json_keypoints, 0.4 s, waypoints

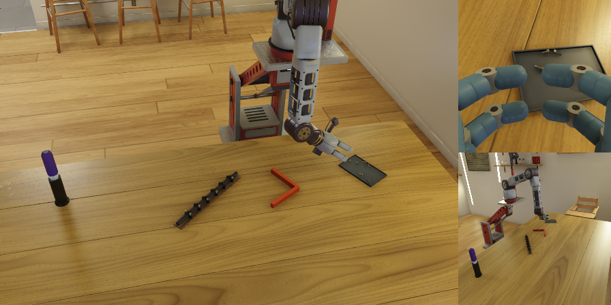R 662 78 66, -7 79 -61, 95 24 21, 12, tips 18 -14 130, 18 14 131, -18 14 131, -18 -14 131. Base. Camera 1802 -615 1125, -75 17 -64, 22 98 1
{"arm": {"points": [669.9, -17.3, 139.1, 646.9, 74.1, 63.2, 676.7, 81.7, 69.8], "thumb": [18.4, -13.6, 130.2], "index": [18.4, 13.9, 130.8], "middle": [-18.4, 13.9, 130.7], "ring": [-18.4, -14.0, 130.6]}, "base": [0.0, 0.0, 0.000]}

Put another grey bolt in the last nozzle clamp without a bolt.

{"arm": {"points": [708.8, 23.1, 126.1, 637.7, 92.5, 57.0, 658.5, 114.5, 64.7], "thumb": [18.4, -13.7, 130.2], "index": [18.4, 13.8, 130.8], "middle": [-18.4, 14.0, 130.6], "ring": [-18.4, -14.1, 130.5]}, "base": [0.0, -0.2, 0.000]}
